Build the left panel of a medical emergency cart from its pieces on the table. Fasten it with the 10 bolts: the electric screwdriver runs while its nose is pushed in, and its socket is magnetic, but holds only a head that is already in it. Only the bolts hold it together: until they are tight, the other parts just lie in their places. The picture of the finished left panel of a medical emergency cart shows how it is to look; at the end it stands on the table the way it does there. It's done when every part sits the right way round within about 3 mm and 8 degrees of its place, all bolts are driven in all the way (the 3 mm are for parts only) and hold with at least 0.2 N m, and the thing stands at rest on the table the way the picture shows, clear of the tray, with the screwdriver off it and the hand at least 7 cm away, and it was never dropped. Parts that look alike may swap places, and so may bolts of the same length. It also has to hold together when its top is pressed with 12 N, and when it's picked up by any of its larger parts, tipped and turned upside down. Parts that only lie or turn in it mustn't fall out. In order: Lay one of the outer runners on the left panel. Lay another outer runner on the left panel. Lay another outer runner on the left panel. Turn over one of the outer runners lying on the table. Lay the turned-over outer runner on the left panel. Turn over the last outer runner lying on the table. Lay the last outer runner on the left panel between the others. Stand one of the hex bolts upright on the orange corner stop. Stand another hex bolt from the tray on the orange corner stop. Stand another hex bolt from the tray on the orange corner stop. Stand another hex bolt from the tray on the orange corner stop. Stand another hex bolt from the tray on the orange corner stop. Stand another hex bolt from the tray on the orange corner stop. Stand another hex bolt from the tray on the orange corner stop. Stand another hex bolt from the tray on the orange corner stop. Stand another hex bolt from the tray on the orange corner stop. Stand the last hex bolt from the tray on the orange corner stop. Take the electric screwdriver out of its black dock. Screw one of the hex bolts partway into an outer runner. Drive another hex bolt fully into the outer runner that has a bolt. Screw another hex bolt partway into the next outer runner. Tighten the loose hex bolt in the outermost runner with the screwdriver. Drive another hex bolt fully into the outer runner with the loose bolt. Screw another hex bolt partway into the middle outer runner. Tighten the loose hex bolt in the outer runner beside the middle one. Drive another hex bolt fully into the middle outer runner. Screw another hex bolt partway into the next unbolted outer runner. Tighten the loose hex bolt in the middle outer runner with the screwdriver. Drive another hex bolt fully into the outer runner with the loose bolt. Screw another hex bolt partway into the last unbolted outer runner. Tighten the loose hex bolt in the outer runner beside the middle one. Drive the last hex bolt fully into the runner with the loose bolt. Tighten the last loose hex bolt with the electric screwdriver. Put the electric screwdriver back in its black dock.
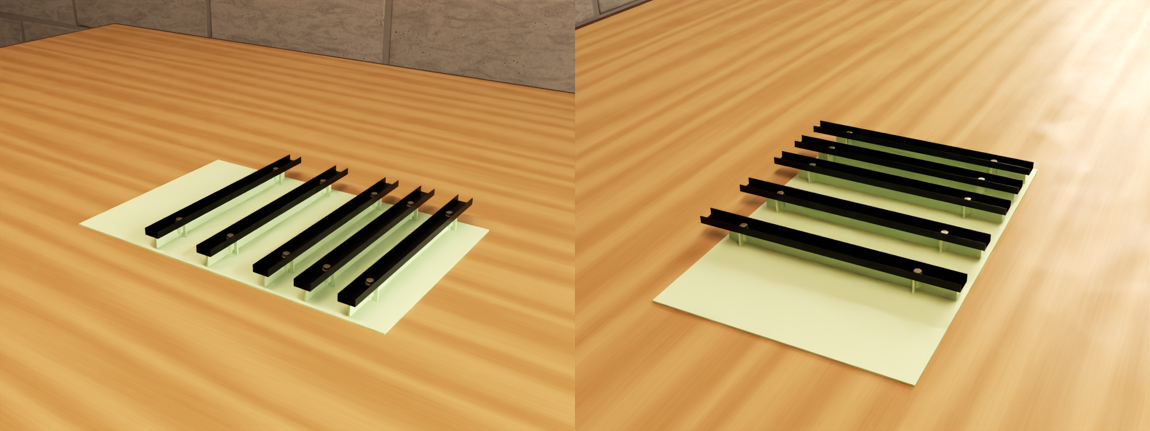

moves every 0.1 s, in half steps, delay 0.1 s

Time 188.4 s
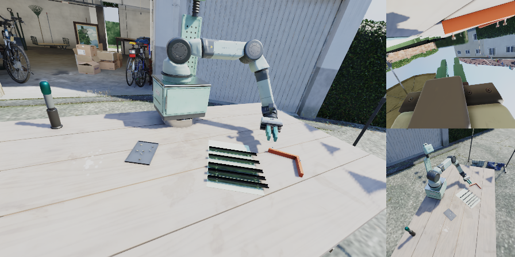C528 R596589410464525410592491461017e575507481

R430486447507568481500
R428490446505566480500
R428494448503562481500
R423494453500560482500
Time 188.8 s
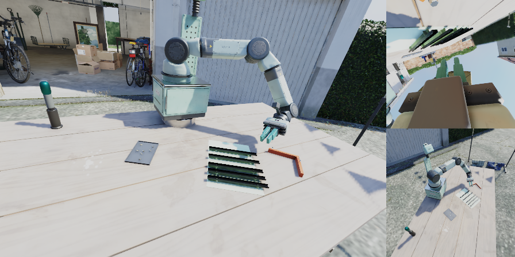C528 R582587400433536435564483425017e574505465

R417494456498560481500
R419492462498558481500
R413492463497558483500
R415496469496556482500
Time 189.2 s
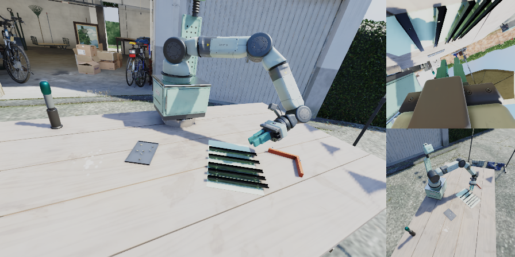C528 R562585389416548475515476404017e566500441

R413498472493556483500
R418500477492556485500
R414502479492558485500
R411502485490558484500e449468441
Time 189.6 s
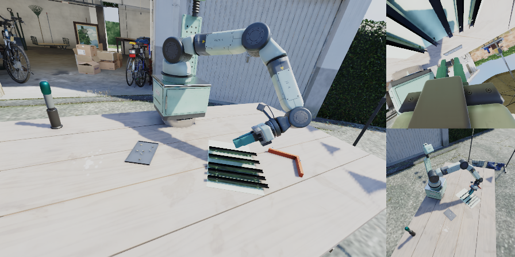C528 R543585384419558508470471409017e556493426

R411500487489556486500
R411498489487558487500
R411500495487558487500
R408502501486558488500
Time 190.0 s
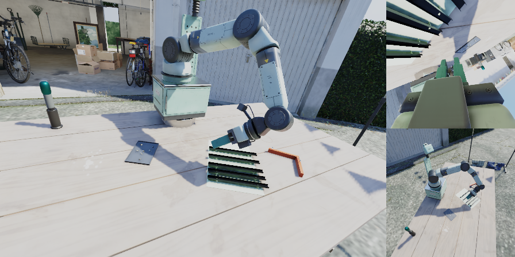C528 R526585382433567532436470429017e547488417

R413502504485558490500
R417504505482560491500
R421506510482560491500
R422508512481562493500
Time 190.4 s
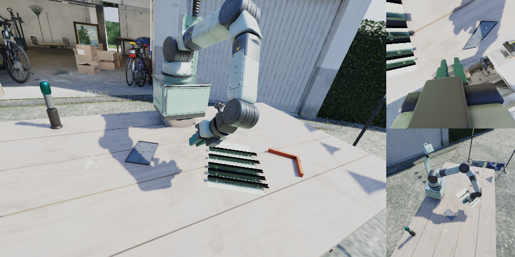C528 R507586382457576549410469468017e532480408

R425510516480564495500
R428508520481562497500
R428506522480564499500e435470487
R431504526479566498500
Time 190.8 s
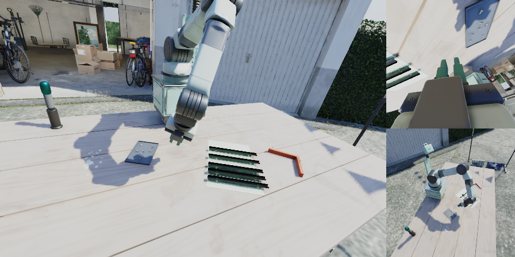C528 R488588387488586550407473525017e513471402

R435504528479568501500
R441508529480568504500
R445512530479570505500
R446514531479572507500
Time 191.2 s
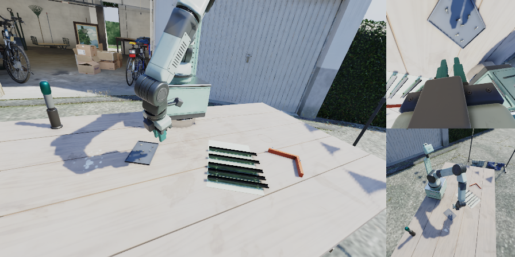C528 R474589393510593536433479572017e497464402

R449514530480574508500e434478507
R453518528481574511500
R457522523483572512500
R465524521483572512500
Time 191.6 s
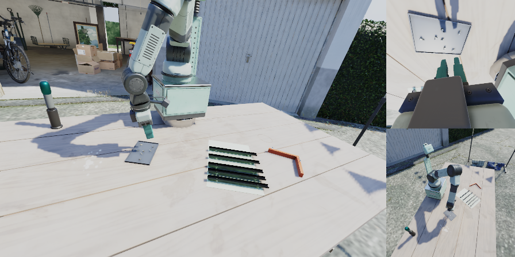C528 R463593400517598514484489598017e481461403

R474524516485566513500
R481526511490552511500e450506502
R487528507494538508500
R496530504496518503500
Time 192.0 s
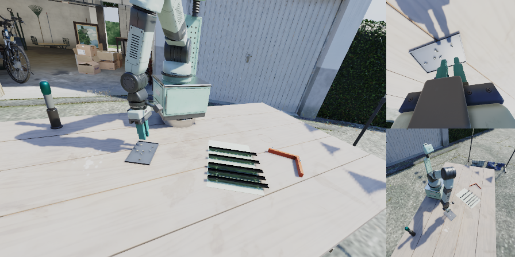C528 R458599403511599498529499596017e470462404

R497528505499506502500
R499520502
R500512500
R500508500
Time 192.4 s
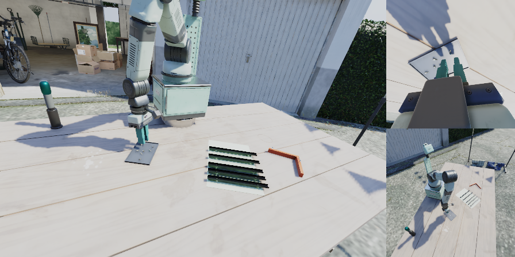C528 R457604404510599497534500594017e470466401

hold
hold
hold
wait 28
R502506501
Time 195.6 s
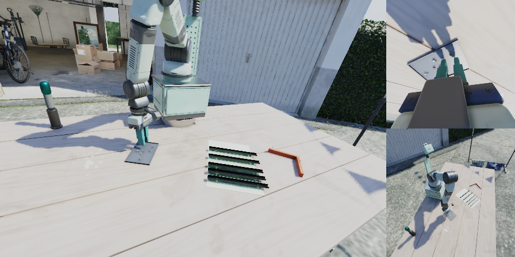C528 R457605404510599497534500594017e471467400

R504518502
R503524504e519530480
R501518503
R500508500
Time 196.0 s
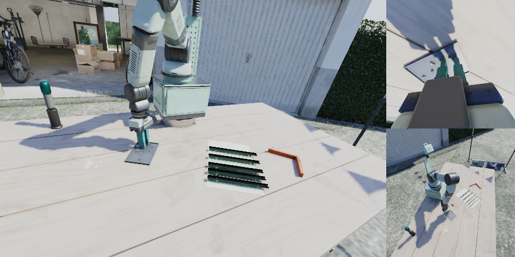C528 R458609405510599497534500594017e473471397

hold
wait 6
R500500500500500500497
hold
hold
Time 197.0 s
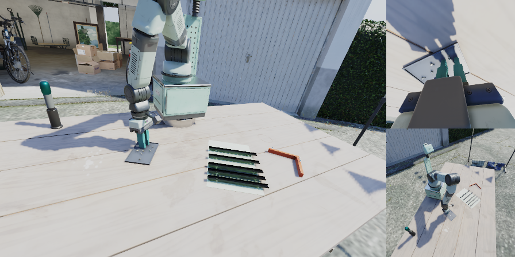C528 R458609404510599497534500594017e474472396

R500500500500500500497
hold
R500500500500500500497
hold
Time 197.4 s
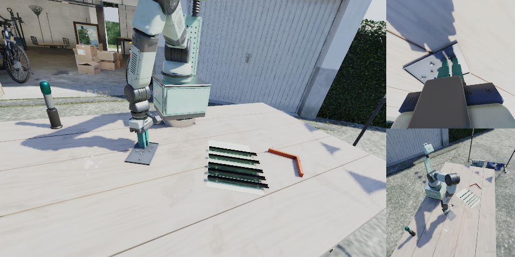C528 R458609404510599497534500594006e473472396

R500500500500500500497
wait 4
R500500500500500500507
hold
hold
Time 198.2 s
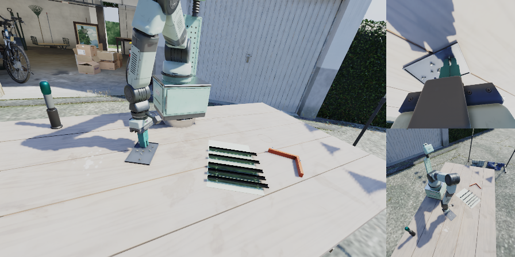C528 R458609404510599497534500594005e473472396

hold
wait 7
R500498500
R504482497502498496500
R508466493502496492500
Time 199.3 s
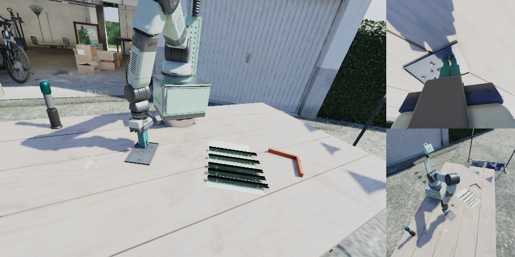C528 R458608404511599497533499594005e472471398

R516464477504492484500e484466523
R523474462506488479500
R530480459508484475500
R544482448507484472500
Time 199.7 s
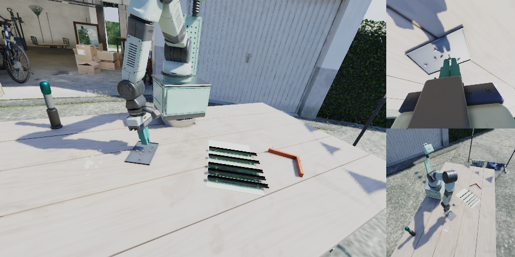C528 R462602398523597501526493596005e471466401

R559484436506484470500
R570488428505484471500
R576490428504486473500
R581492433504488475500
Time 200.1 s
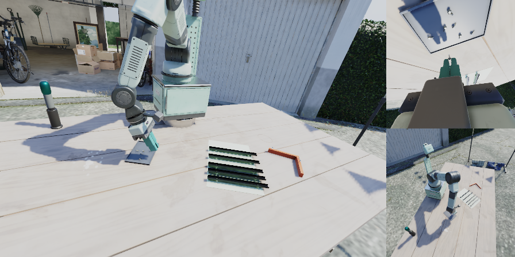C528 R475598384542590510512484598005e476470398

R583494441501490476500
R589496448501492476500
R591496452500492478500
R596496456500492478500
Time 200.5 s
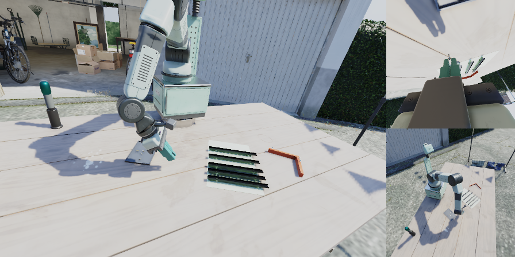C528 R497597370558580516500481598005e481478393

R594494464501492480500
R596494470501492480500
R597494472498494481500
R598494478498494481500
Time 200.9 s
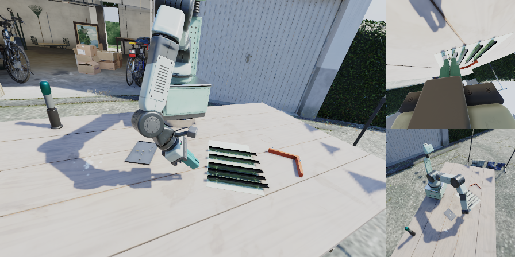C528 R515596363567572520492481598005e485482391

R601496486500494482500
R605496492500494482500
R603498496500496482500
R603496500500496482500
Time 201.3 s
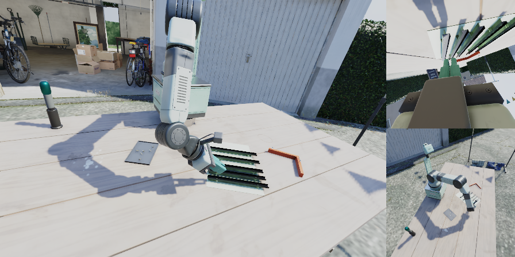C528 R541595360576561523484483597005e493490389

R598496505499496484500
R597500508497496483500e537528498
R599504512497496483500
R603502518497496483500
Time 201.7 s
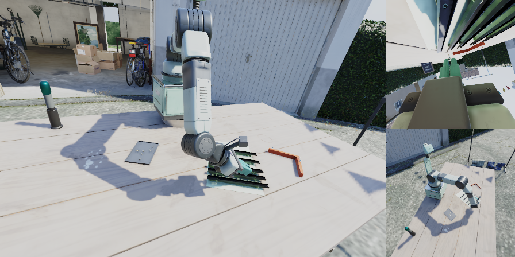C528 R563595362582551526478487597005e501497389

R601498522499496484500
R602496529500496482500
R597494533497496483500
R596498537497498483500
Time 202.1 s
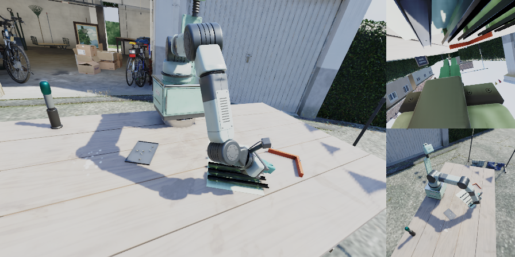C528 R582595367587541528474490596005e507502389

R594502540499498484500
R594502545500498482500
R587504546498498481500
R587506550498498481500e544544515
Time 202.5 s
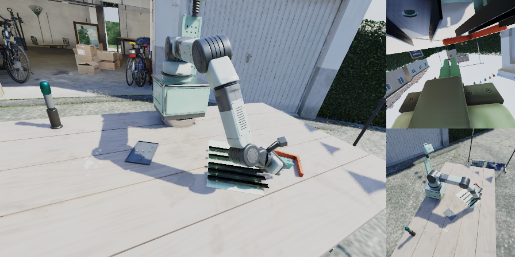C528 R606595377591529530470495595005e516512391

R582506550497498483500
R569504546497498487500
R556506539500500491500
R538510530500500496500
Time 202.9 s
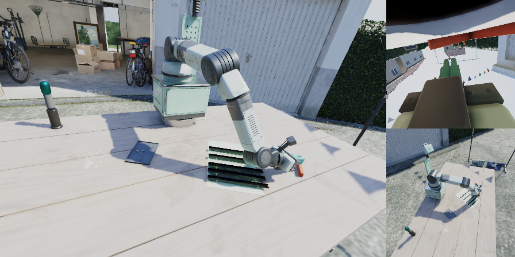C528 R620596386593520531469500595005e523518394

R527514522
R515514510
R508514502
R504512500
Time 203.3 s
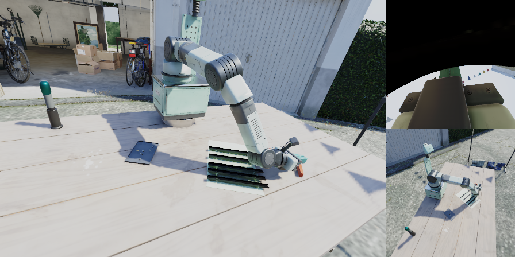C528 R626599390593519530469500595005e527523397

R503508504
hold
hold
hold
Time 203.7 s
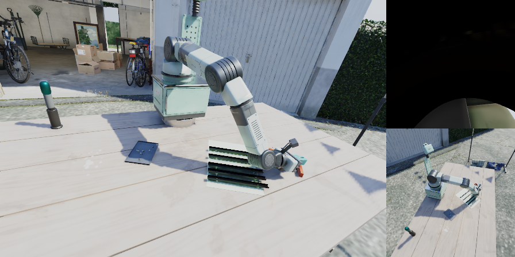C528 R626600390593519530469500595005e528524397

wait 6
R500502500500500500514
R500502500500500500506
hold
R500498500500500500497
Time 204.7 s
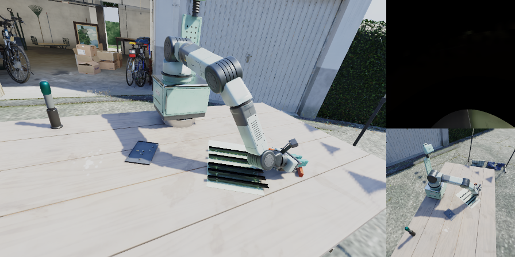C528 R626600390593519530469500595011e528525397

hold
hold
R501500498500500500497
hold
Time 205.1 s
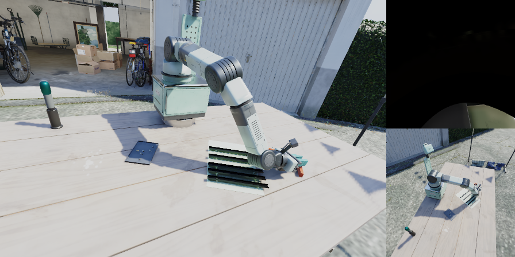C528 R626600390593519530469500595016e528525397

hold
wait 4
R500500500500500500503
hold
R500500500500500500497
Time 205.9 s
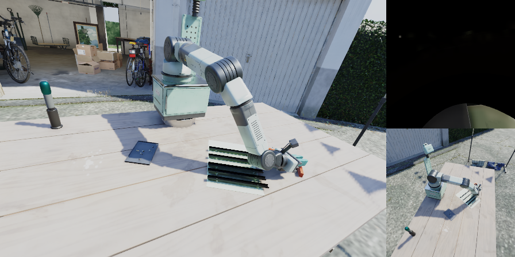C528 R626600390593519530469500595017e528525397

hold
hold
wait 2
R494490499
R483472494500500500503
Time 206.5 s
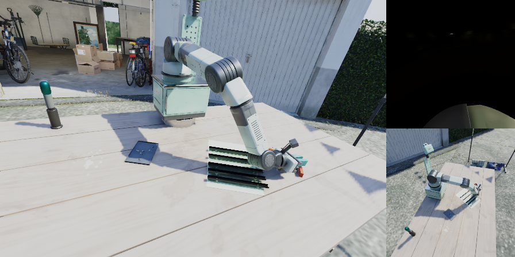C528 R626600390593519530469500595014e527524397

R465460485508504511500
R442458478523508530500
R423466475532514543500
R416480476532516543500
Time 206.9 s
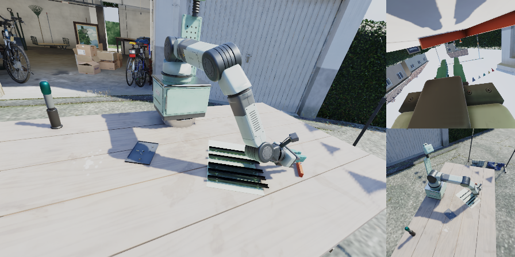C528 R616592386591529529475485596017e521505394

R409488477530518542500
R402492478528520538500
R399494478525520535500
R398496480523520534500e481436515
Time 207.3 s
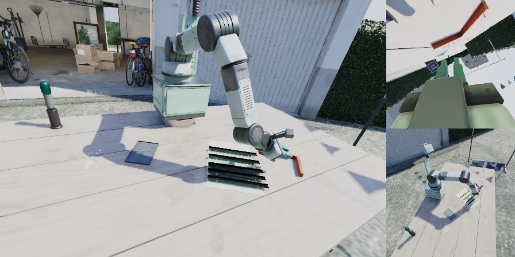C528 R598589382585547525494462592017e516492395

R397494482521522533500
R395494481521522530500
R393498482519522530500
R392502484517524529500
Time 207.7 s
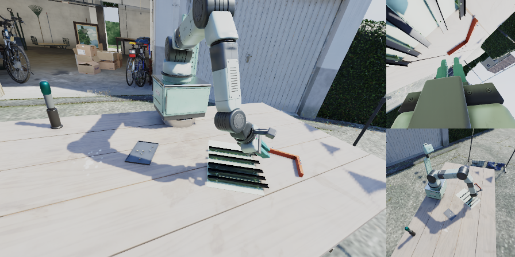C528 R575588378575562521520448583017e511479398

R394506485515524528500
R395508486515524528500
R394506487514526525500
R389502489513528524500
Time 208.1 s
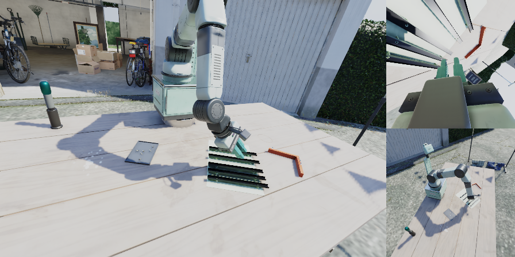C528 R551589375564575516546446570017e506471400

R386500492512528526500
R389502494512530526500
R392504497510530525500
R393504500508530524500
